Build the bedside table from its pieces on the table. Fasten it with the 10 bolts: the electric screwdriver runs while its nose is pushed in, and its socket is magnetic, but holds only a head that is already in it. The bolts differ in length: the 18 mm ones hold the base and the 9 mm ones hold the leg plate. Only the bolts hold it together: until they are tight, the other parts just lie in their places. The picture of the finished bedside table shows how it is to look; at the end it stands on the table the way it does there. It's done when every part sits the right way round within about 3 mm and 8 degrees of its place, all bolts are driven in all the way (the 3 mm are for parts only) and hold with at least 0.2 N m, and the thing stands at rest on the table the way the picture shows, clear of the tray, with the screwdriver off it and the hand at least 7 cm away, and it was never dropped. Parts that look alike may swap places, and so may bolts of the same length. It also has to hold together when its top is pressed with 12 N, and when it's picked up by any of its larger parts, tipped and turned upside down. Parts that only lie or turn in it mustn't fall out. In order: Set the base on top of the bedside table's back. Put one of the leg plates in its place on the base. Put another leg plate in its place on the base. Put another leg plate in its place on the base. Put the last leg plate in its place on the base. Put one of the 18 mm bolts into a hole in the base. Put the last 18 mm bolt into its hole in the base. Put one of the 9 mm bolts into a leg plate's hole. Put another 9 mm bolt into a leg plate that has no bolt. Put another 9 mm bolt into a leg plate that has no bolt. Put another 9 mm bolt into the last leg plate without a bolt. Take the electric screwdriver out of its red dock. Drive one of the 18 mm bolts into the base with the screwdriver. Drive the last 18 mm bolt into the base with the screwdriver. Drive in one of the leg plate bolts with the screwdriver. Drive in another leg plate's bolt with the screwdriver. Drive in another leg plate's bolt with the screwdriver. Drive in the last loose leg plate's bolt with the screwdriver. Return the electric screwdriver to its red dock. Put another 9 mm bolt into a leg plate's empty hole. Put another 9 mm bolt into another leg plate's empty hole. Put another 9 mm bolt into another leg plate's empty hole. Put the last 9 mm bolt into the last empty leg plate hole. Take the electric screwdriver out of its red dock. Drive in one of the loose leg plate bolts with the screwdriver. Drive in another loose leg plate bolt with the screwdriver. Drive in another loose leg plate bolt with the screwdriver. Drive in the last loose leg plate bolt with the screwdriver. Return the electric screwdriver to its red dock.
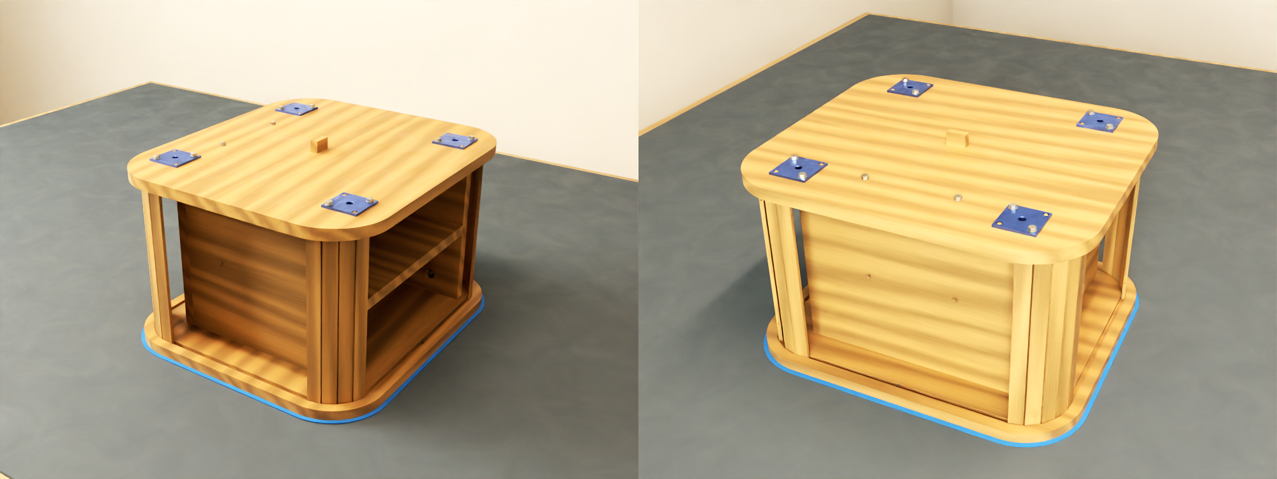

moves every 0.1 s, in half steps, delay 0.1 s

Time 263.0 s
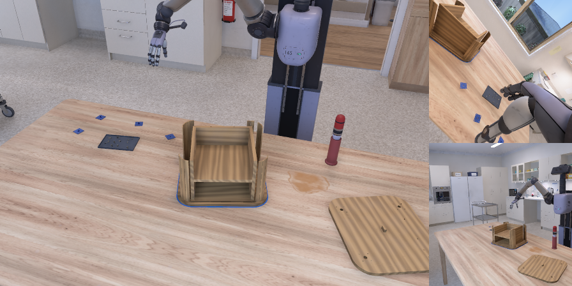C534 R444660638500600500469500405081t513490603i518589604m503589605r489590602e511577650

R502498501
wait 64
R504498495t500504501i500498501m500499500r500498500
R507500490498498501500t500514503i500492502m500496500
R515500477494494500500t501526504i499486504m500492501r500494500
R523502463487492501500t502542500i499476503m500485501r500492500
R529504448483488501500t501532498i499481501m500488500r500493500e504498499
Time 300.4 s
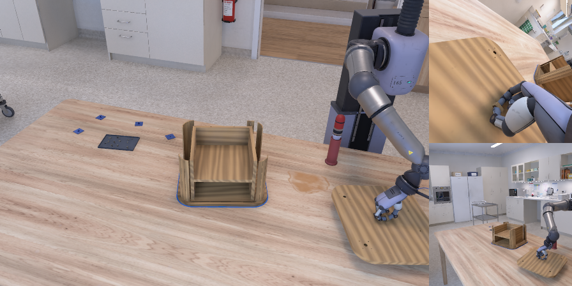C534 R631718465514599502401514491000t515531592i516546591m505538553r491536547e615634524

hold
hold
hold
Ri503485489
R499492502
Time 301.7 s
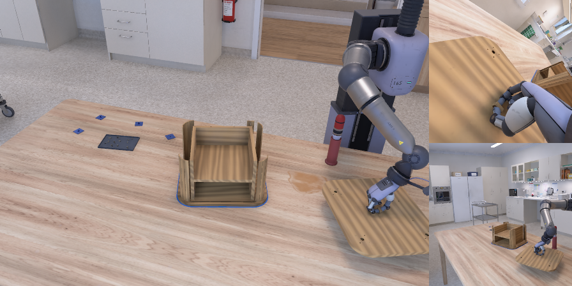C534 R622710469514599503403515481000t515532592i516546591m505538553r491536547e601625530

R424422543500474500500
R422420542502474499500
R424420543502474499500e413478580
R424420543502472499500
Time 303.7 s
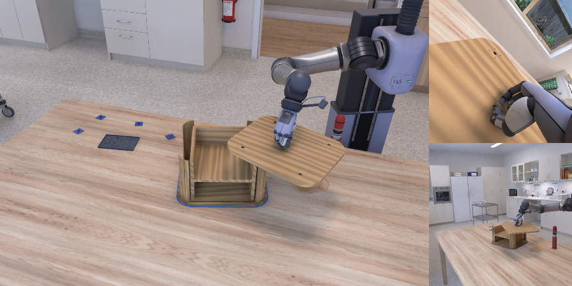C534 R550676506508598516452518414000t515532592i516546591m505538553r491536547e565651591

R399496555500464500500
R402496554500464500500
R401496555500464500500
R401494555502464501500
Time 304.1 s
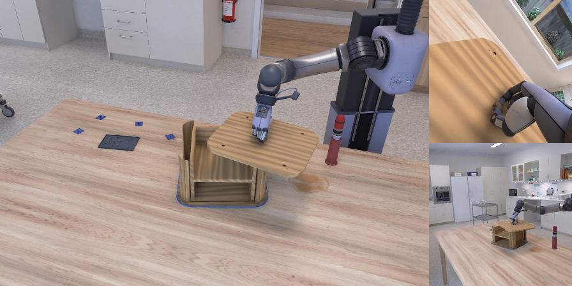C534 R535676514506598517467518407000t515532592i516546591m505538553r491536547e566653594

R403496556502464501500
R406496553502466501500
R414496549502468501500
R425496544500472500500
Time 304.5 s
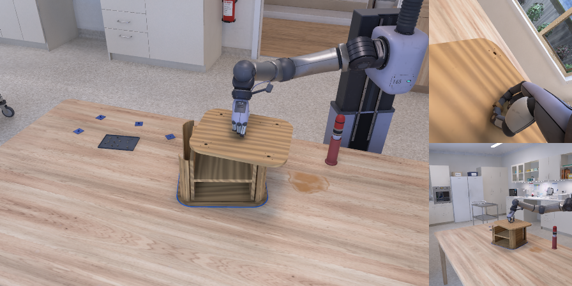C534 R518676523503598518488519403000t515532592i516546592m505538553r491536547e565649591

R438494535500476500500
R451494526499480502500
R465494519501486502500
R480494513
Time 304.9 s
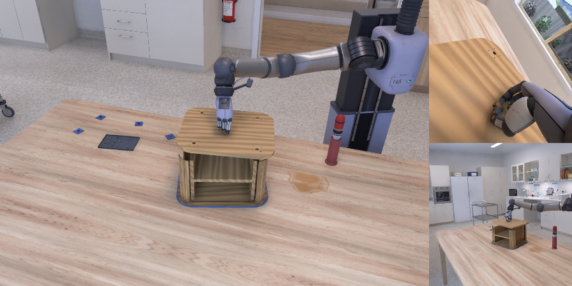C534 R509676527501598518499518402000t515532592i516546592m505538553r491536547e564643587

hold
hold
hold
hold
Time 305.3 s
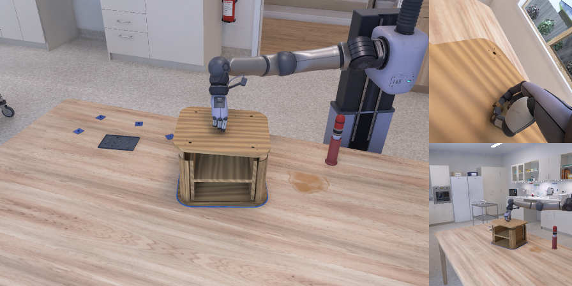C534 R507676529500598519501519402000t515532592i516546592m505538553r491536547e564642586

hold
hold
hold
hold
hold
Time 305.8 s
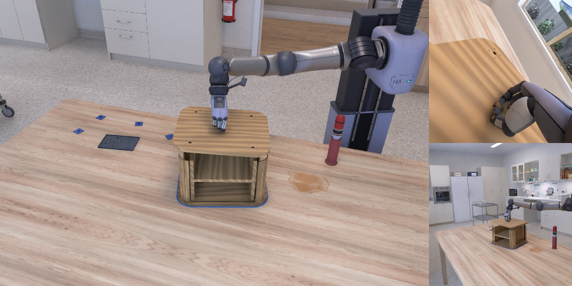C534 R507676529500598519501519402000t515532592i516546592m505538553r491536547e564642586

hold
hold
Ri503485490
Rt502520482
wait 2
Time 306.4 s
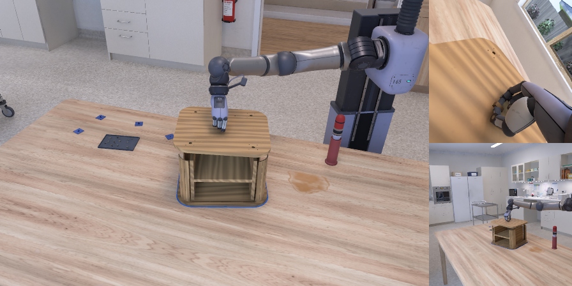C534 R507676529500598519500519402000t515532592i516546592m505538553r491536547e564642586

hold
hold
hold
hold
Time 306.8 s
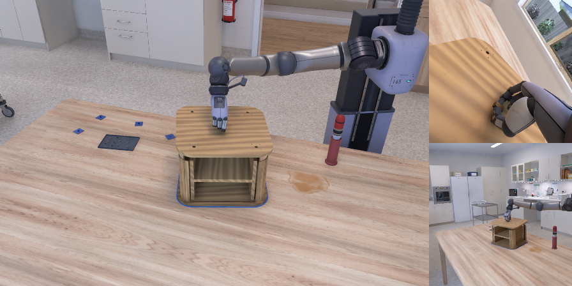C534 R507676529500598519500519402000t514532592i516546592m505538553r491536547e564642586

hold
Rt503519483
Ri503484489
hold
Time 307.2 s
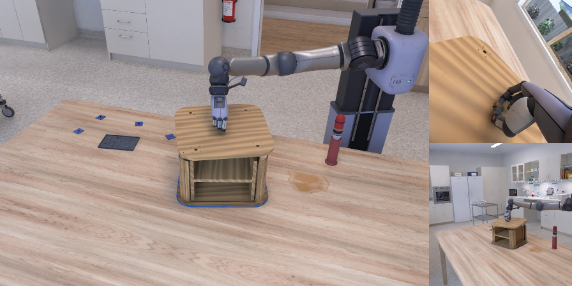C534 R507676529500598519501519402000t514532591i516547592m505538553r491536547e564642586

hold
hold
hold
hold
hold
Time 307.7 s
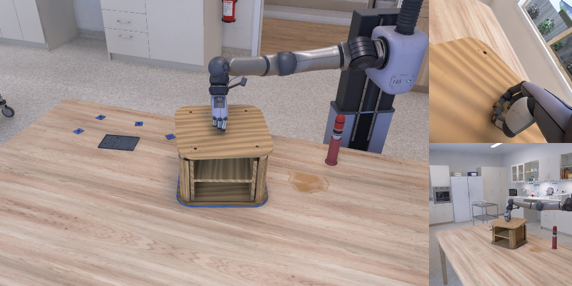C534 R507676529500598519501519402000t513532591i516546592m505538553r491536547e564642586

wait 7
Rt504519483
R504494501498500499500
R504494501496498501500
R503496503490498499500
R505498505486498498500
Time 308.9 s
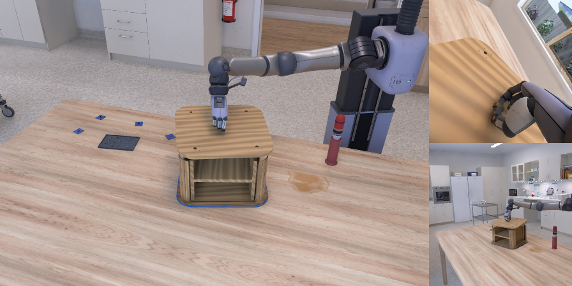C534 R507676529500599516501516401000t514532591i516546592m505538553r491536547e564642586

R504500507480498497500
R504500507476496497500e504534514
R504500507474496497500
R504502507474496497500
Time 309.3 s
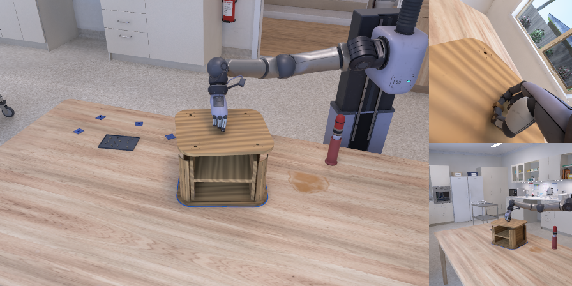C534 R507677529502600505503505400000t514532591i516546592m505538553r491536547e565647589

R503504505478496498500
R503506505484498498500
R503508503490498499500e502506509
R504508501
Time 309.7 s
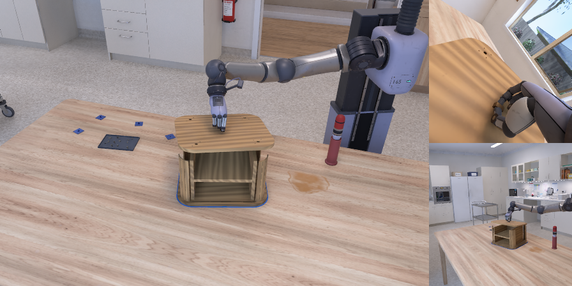C534 R507679529503600494505494400000t514532591i516546592m505538553r491536547e565651591

R504506501
hold
hold
hold
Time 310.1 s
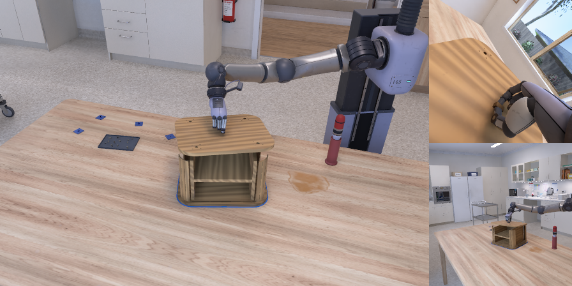C534 R507680529503600494505493400000t514532591i516547592m505538553r491536547e565651592

hold
Rt504519484
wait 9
R504494501500502500500
R505494504500506500500
R504494507500510500500
R506494510500512500500
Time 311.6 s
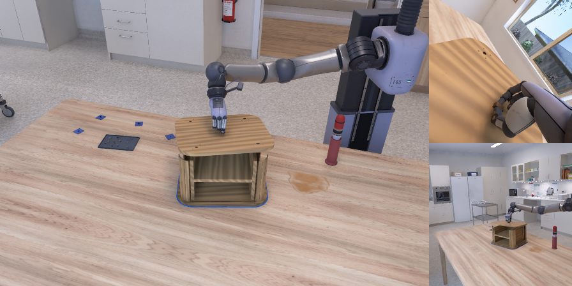C534 R507680530503600493503493400000t514532591i516547592m505538553r491536547e566652593

R506494510498512499500t505519484
R506494510498514501500
R506494510
R506494510499508502500
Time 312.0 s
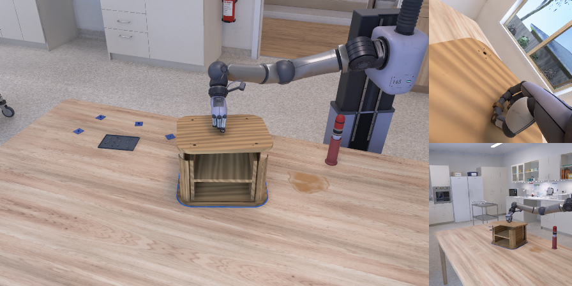C534 R507680531503600492496492400000t514532591i516546592m505538553r491536547e567655596

R506496508500504500500
R505496504
R504496499
hold
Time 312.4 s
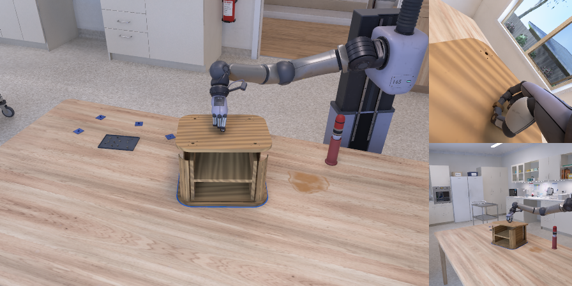C534 R507681532503600492494492400000t514532591i516547592m505538553r491536547e567656597

R504494495
R504494495498500499500
R504494493
R504494493
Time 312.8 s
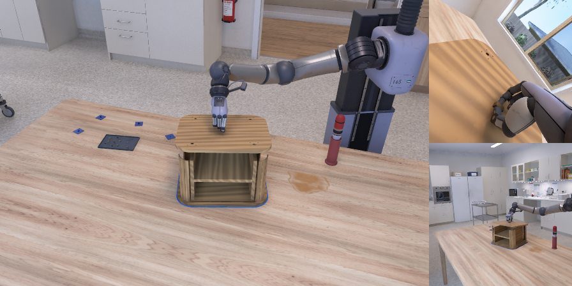C534 R507681531503600492494492401000t514532591i516547592m505538553r491536547e567656596

R504494493
R504494495499500502500i503484488
R504494495i504484488
R504494495
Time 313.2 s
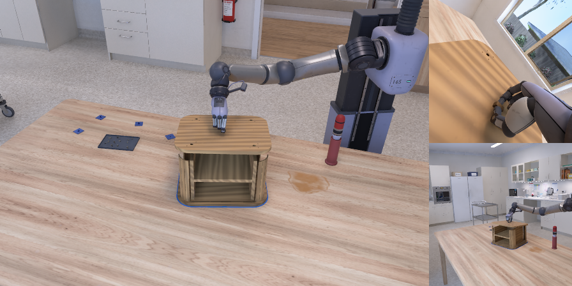C534 R507680530503600491494491401000t515532591i516547592m505538553r491536547e567655596

R504494495t504519485
R504494495498500499500
R504494495
R504494495
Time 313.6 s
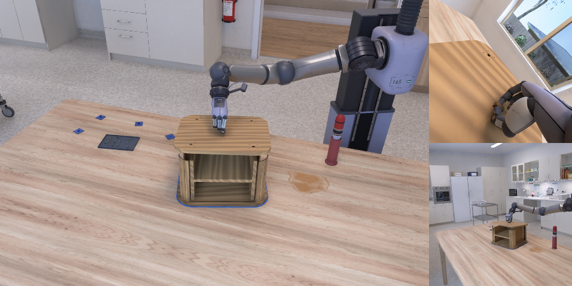C534 R507680529503600491494491401000t514532591i515547592m505538553r491536547e567655596

R504494495
R502494494
R502494494498500501500
R502494494
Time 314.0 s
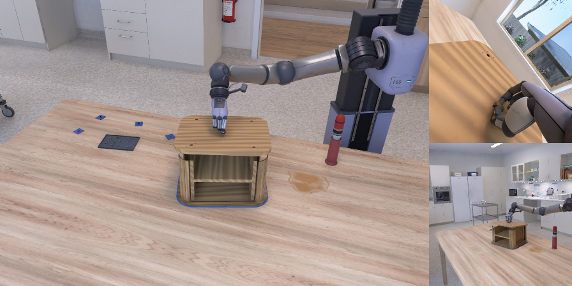C534 R507680529503599490494490401000t514532591i515547592m505538553r491536547e567655595

R504496495
R504494495
R504494495
R504494495
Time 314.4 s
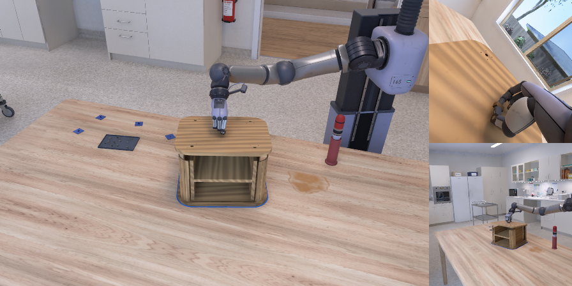C534 R507680528502599489494490401000t514532591i515546592m505538553r491536547e566655595

hold
R505496495
R507494496i504484487
R509494496498500501500
hold
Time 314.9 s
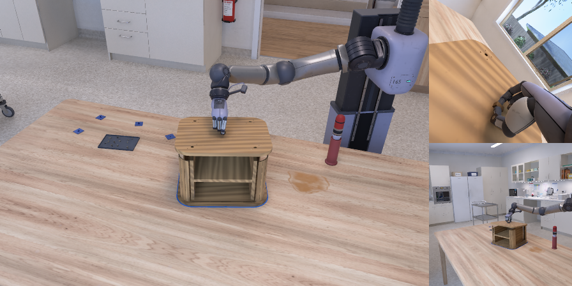C534 R507681528502599489494489401000t514532591i515546592m505538553r491536547e567655595

R507494498
R505494497
R503494497
R501494498
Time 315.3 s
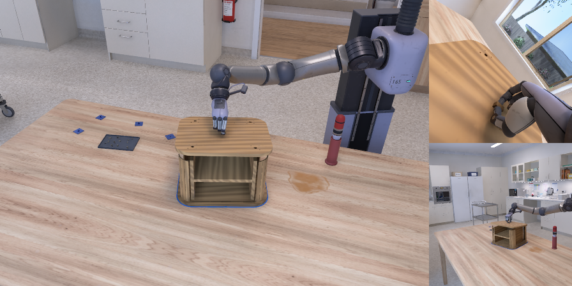C534 R507681528502599488494489401000t514532591i516546592m505538553r491536547e567656595

R499492498
R497492497498500499500t504519486
R497494497
hold
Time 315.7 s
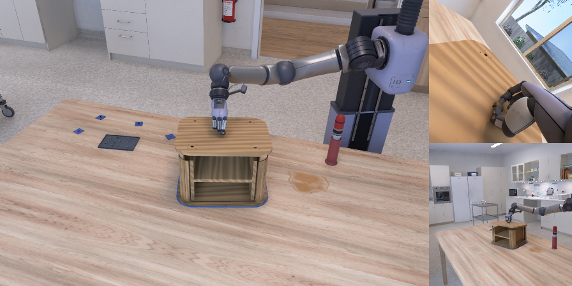C534 R507681528503599488494488401000t515532591i516546592m505538553r491536547e567655595

R503496497
R505494497
Rt503520485
hold
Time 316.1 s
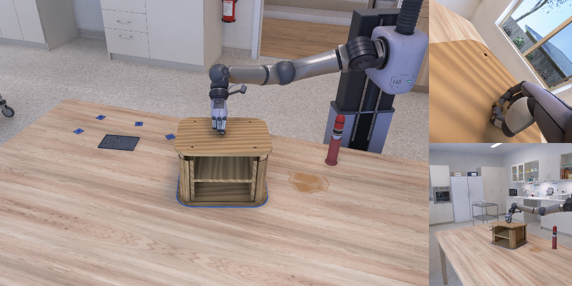C534 R507681528503599488494488401000t515531591i516546592m505538553r491536547e567655595

R505494497499500502500
hold
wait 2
Ri504484487
hold
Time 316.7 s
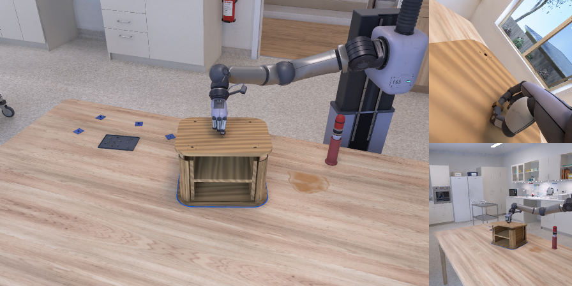C534 R507681528502599487494487401000t515531591i515546592m505538553r491536547e567655595

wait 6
R507494498502500501500
R509496498504500501500
R509496498506500500500
R508498500506500500500
R508498502506500500500t503519486
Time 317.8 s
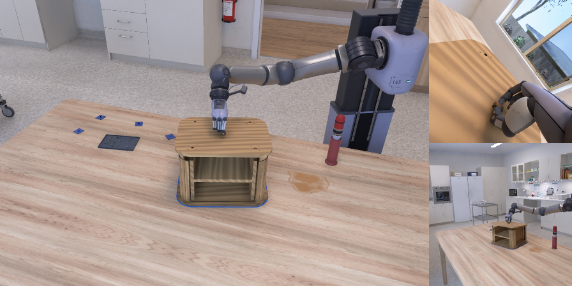C534 R507681528502599490494490401000t515531591i515546592m505538553r491536547e567655595

R505498504508500500500
R503498503509500498500
R501498502509500498500
R500500500509500498500
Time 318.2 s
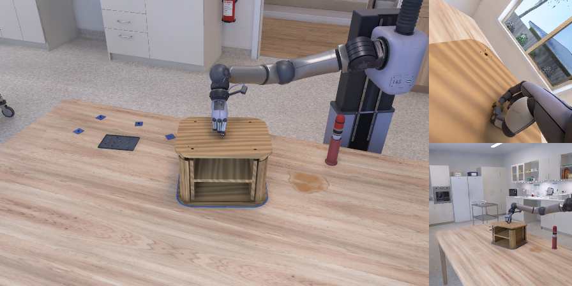C534 R507682528503600494494494400000t515531591i515546592m505538553r491536547e566654594

R501500496508500500500
R501500496508500500500
R505500495508500500500
R507498496
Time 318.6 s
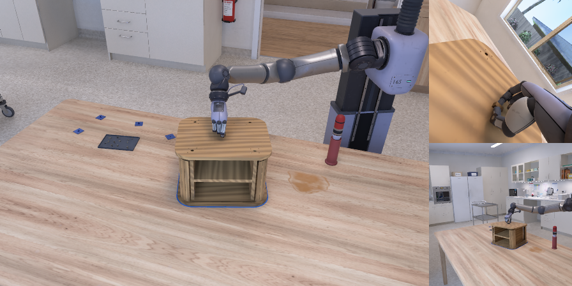C534 R507683527503600499494499400000t515531591i516546592m505538553r491536547e566652593

R511498499
R508498500
R506496500
R504496501
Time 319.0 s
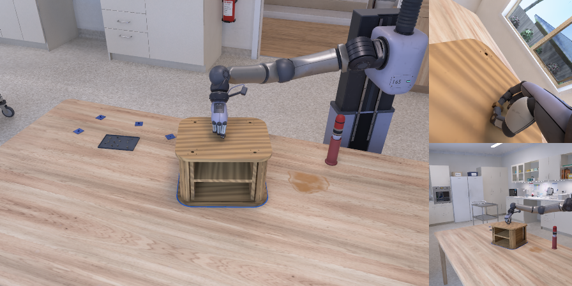C534 R507684527503600500494500400000t515531591i515546592m505538553r491536547e566652593

R500494500
R502494501
R504496501
R508496500
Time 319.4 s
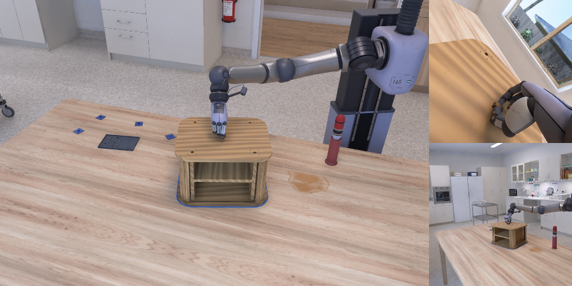C534 R507683527503600500494500400000t515531591i515546592m505538553r491536547e565651592

R510496501
R508496500i504484486
R506496500
R502496499
